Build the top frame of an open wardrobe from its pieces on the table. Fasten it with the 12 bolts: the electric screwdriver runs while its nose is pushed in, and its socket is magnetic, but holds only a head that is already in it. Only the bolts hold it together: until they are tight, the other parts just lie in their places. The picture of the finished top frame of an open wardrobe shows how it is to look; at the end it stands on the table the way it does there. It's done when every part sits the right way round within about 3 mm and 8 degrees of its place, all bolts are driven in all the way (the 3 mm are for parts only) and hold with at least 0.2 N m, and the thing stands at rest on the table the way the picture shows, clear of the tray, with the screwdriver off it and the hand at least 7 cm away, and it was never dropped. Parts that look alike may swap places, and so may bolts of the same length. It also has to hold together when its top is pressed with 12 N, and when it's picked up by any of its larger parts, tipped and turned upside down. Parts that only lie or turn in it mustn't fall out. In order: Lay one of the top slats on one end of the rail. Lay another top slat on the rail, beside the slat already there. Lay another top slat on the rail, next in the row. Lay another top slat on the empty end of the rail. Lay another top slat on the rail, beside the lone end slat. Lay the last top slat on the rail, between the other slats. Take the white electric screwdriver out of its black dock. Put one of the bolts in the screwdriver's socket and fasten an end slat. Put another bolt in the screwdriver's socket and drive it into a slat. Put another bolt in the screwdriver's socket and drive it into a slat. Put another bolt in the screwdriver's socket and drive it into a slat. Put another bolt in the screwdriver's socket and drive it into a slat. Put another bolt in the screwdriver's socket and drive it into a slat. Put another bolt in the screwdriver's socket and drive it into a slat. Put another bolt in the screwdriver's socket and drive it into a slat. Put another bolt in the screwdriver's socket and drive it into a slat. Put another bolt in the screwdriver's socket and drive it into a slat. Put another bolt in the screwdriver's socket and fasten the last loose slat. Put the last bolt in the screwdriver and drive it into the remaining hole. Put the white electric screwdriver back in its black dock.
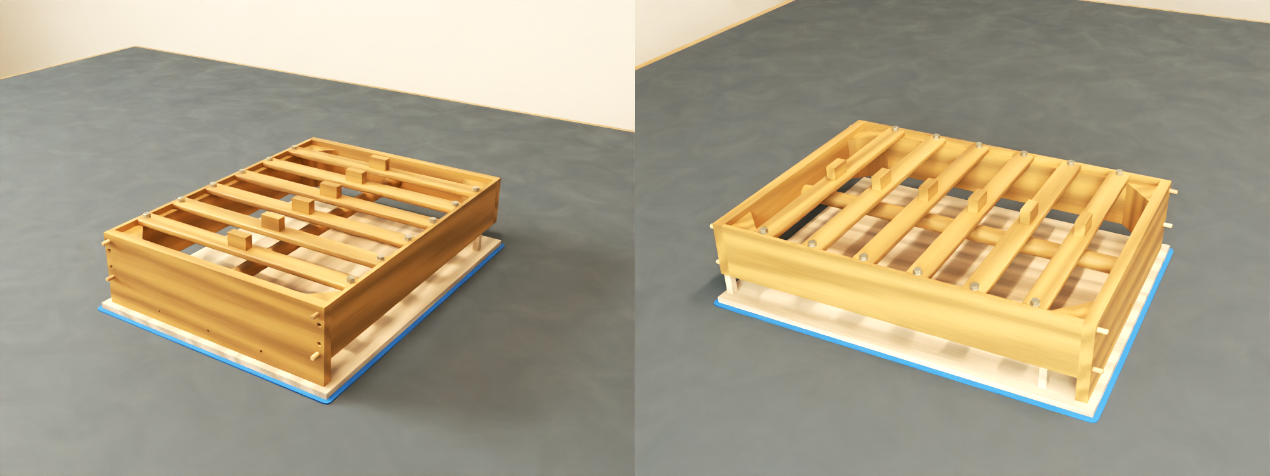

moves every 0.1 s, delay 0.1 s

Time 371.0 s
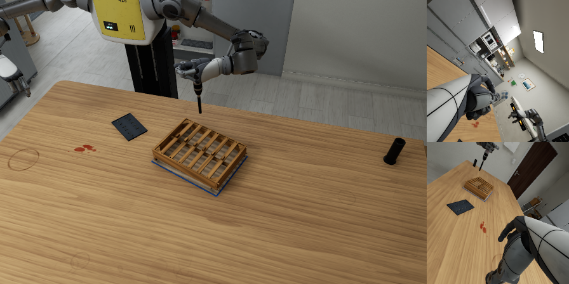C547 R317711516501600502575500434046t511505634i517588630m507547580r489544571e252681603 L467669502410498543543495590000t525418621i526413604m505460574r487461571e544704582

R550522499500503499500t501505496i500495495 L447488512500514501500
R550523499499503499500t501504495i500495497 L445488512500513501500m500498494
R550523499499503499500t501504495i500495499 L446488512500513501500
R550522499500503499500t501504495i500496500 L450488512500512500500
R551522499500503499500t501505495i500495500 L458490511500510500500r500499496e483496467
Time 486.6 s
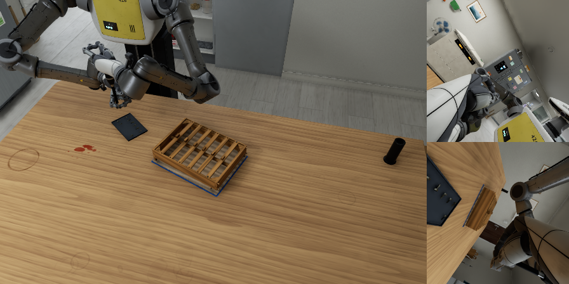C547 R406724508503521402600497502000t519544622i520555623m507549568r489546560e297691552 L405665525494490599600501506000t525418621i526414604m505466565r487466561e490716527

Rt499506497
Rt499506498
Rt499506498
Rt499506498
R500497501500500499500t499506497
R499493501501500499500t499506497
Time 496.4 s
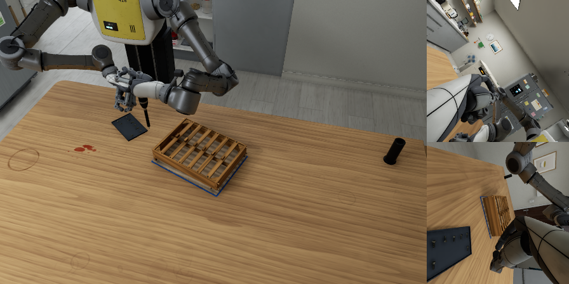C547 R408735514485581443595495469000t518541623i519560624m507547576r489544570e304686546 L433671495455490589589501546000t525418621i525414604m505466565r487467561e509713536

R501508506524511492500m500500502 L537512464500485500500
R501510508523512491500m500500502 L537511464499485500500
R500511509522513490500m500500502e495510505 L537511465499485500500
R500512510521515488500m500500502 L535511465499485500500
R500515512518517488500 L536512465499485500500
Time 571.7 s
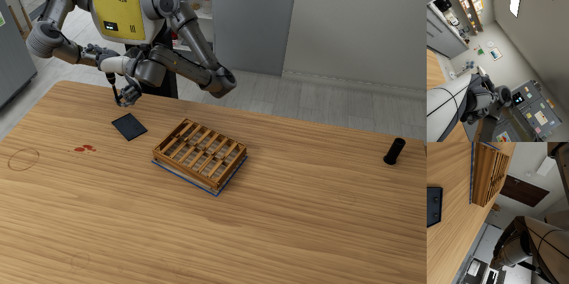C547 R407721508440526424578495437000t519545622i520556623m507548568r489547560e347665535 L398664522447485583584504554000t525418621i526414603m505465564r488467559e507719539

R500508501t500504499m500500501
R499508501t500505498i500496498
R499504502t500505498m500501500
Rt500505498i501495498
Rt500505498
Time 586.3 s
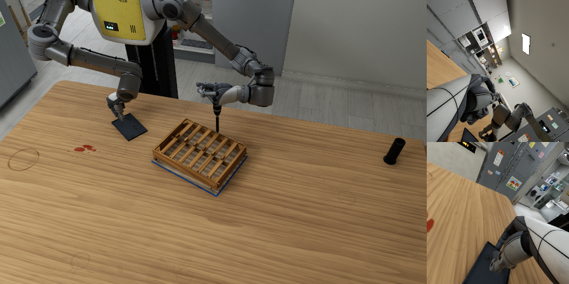C547 R397752525497600497431500573000t518541623i519561624m507547580r489543572e344668535 L488691503417485553553505585000t525418621i526414603m505465563r488467559e533722582

L499500501
hold
hold
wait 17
L500499501
L502500501
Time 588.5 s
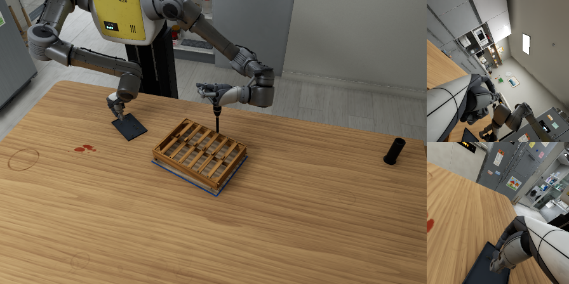C547 R397752525497600497431500573000t518541623i519561624m507547580r489543572e344668535 L488691502417485553553505585000t525418621i526414603m505465563r488467559e533723582

hold
hold
hold
L499499501
hold
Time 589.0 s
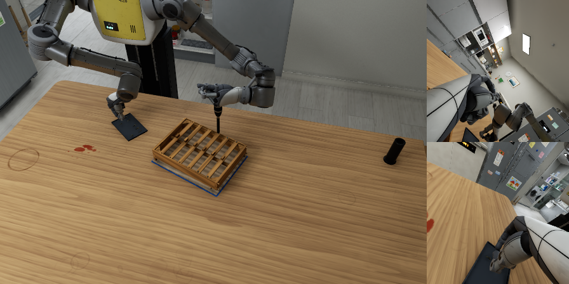C547 R397752525497600497431500573000t518541623i519561624m507547580r489543572e344668535 L489692502417485553553505585000t525418621i526414603m505465563r488467559e533722582

L499500502
L499500502
hold
L499499501
hold
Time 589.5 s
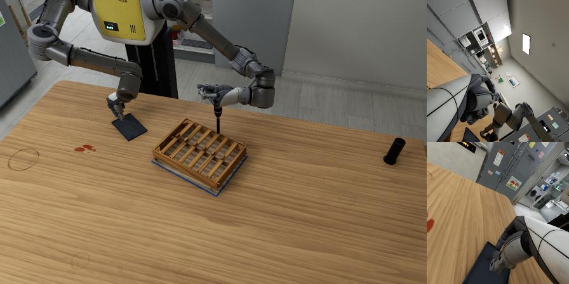C547 R397752525497600497431500573000t518541623i519561624m507547580r489543572e344668535 L489692502417485553553505585000t525418621i526414603m505465563r488467559e533723582

L498499502
hold
hold
hold
hold
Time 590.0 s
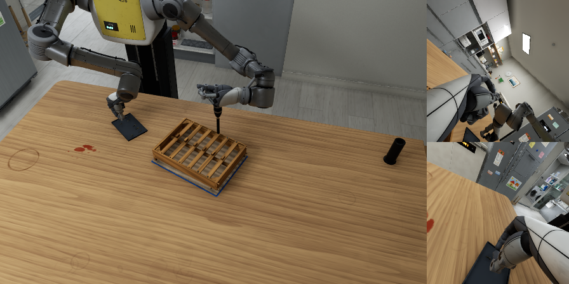C547 R397752525497600497431500573000t518541623i519561624m507547580r489543572e344668535 L489692502417485553553505584000t525418621i526414603m505465563r488467559e533723582

hold
hold
hold
hold
hold
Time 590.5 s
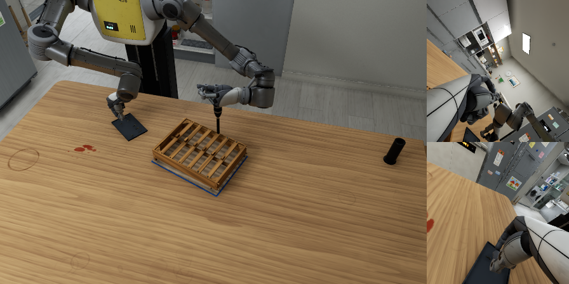C547 R397752525497600497431500573000t518541623i519561624m507547580r489543572e344668535 L489692502417485553553505584000t525418621i526414603m505465563r488467559e533723582

hold
hold
hold
hold
hold
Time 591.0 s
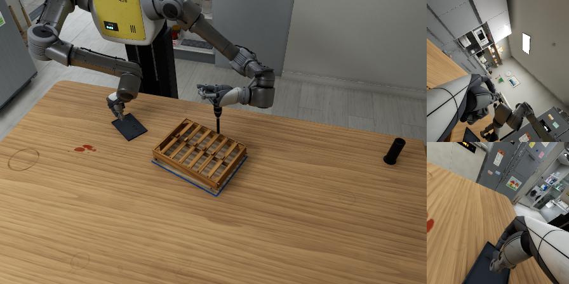C547 R397752525497600497431500573000t518541623i519561624m507547580r489543572e344668535 L489692502417485553553505584000t525418621i526414603m505465563r488467559e533723582

hold
hold
hold
hold
hold
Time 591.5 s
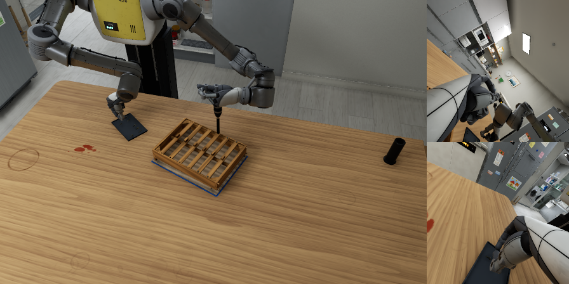C547 R397752525497600497431500573000t518541623i519561624m507547580r489543572e344668535 L489692502417485553553505584000t525418621i526414603m505465563r488467559e533723582

hold
hold
hold
L499500502
L498501502
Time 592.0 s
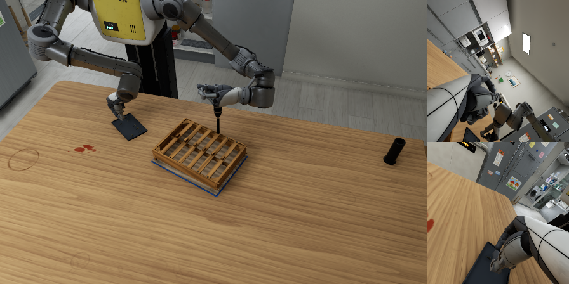C547 R397752525497600497431500573000t518541623i519561624m507547580r489543572e344668535 L489692502417485553553505584000t525418621i526414603m505465563r488467559e533723582

L498502502
hold
L499502501
L499503501
hold
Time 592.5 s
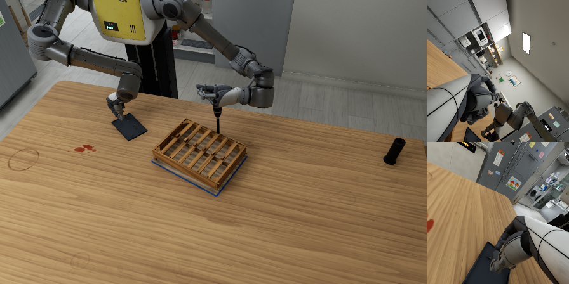C547 R397752525497600497431500573000t518541623i519561624m507547580r489543572e344668535 L488693503417486553553505584000t525418621i526414603m505465563r488467559e533723582

L499503502
hold
hold
hold
L500502500
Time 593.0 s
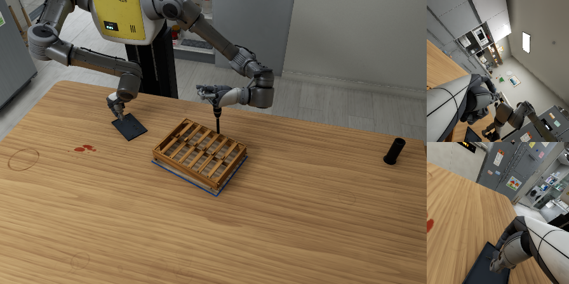C547 R397752525497600497431500573000t518541623i519561624m507547580r489543572e344668535 L488694503417487554553506584000t525418621i526414603m505465563r488467559e533723582

hold
hold
hold
hold
L500502501
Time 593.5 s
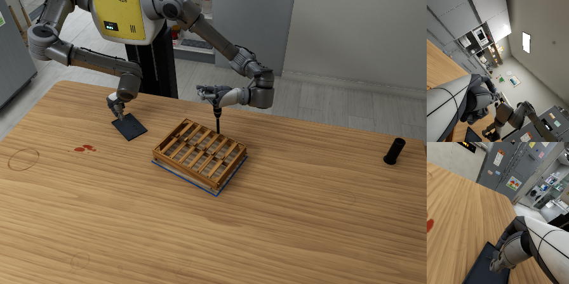C547 R397752525497600497431500573000t518541623i519561624m507547580r489543572e344668535 L488694503417487553553506584000t525418621i526414603m505465563r488467559e533723582

hold
hold
L500502502
hold
L500502501
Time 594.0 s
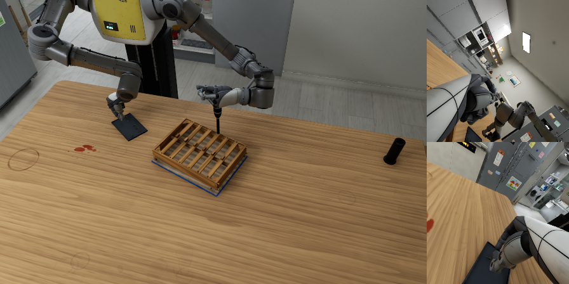C547 R397752525497600497431500573000t518541623i519561624m507547580r489543572e344668535 L489694503417487553553506584000t525418621i526414603m505465563r488467559e533723582

hold
L501502501
hold
hold
L500502501
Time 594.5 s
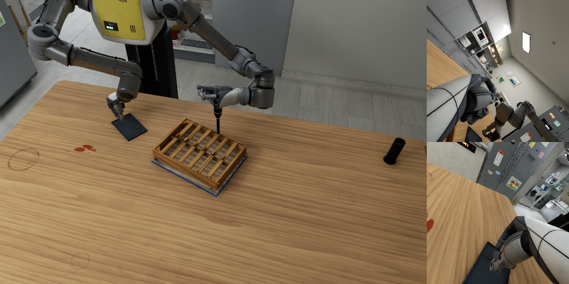C547 R397752525497600497431500573000t518541623i519561624m507547580r489543572e344668535 L489694503417487554553506584000t525418621i526414603m505465563r488467559e533723582

hold
L500502501
hold
L500502501
hold
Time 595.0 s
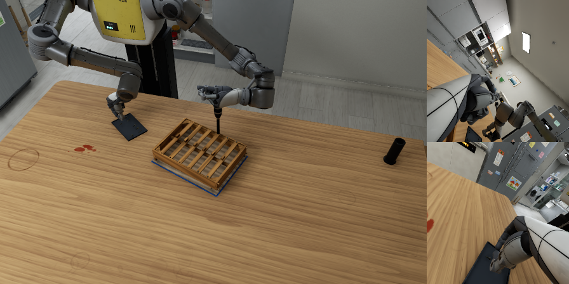C547 R397752525497600497431500573000t518541623i519561624m507547580r489543572e344668535 L489694503417487554553506584000t525418621i526414603m505465563r488467559e533723582

L500502501
hold
L500502501
hold
L500502501
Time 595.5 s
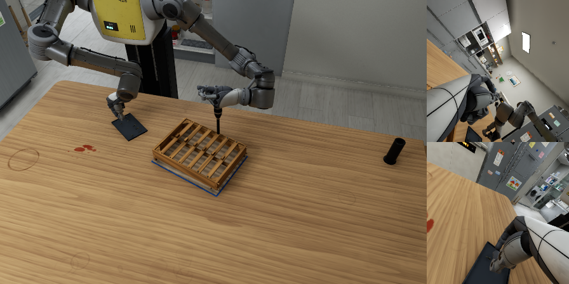C547 R397752525497600497431500573000t518541623i519561624m507547580r489543572e344668535 L489695503417487554553506584000t525418621i526414603m505465563r488467559e533723582

hold
hold
L500502501
hold
hold
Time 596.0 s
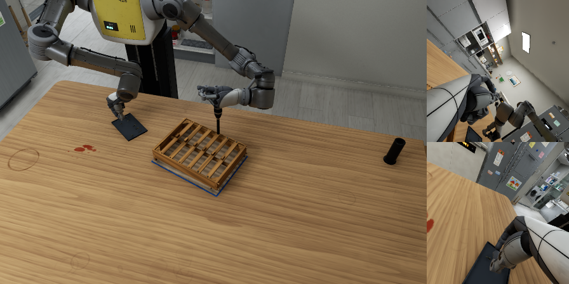C547 R397752525497600497431500573000t518541623i519561624m507547580r489543572e344668535 L489695503417487554553506584000t525418621i526414603m505465563r488467559e533723582

hold
hold
hold
hold
hold
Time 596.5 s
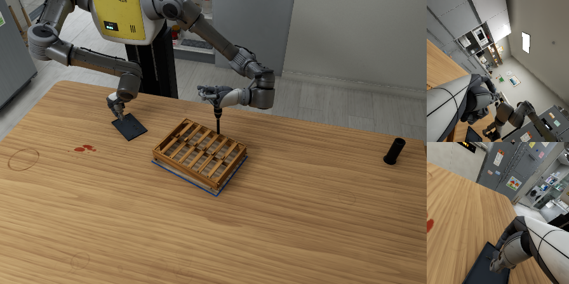C547 R397752525497600497431500573000t518541623i519561624m507547580r489543572e344668535 L489695503417487554553506584000t525418621i526414603m505465564r488467560e533723582

hold
hold
hold
hold
hold
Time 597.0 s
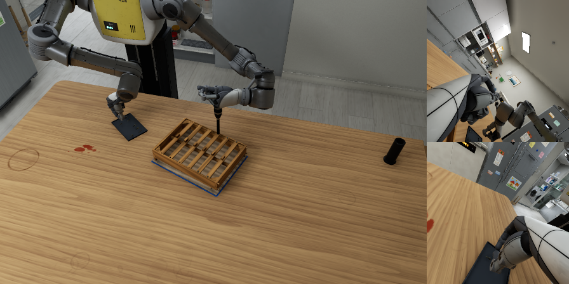C547 R397752525497600497431500573000t518541623i519561624m507547580r489543572e344668535 L489695503417487554553506584000t525418621i526414603m505465564r488467560e533723582

hold
hold
hold
hold
hold
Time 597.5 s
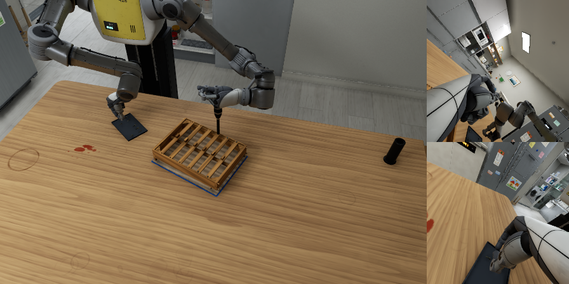C547 R397752525497600497431500573000t518541623i519561624m507547580r489543572e344668535 L489695503417487554553506584000t525418621i526414603m505465564r488467560e533723582

hold
hold
hold
hold
hold
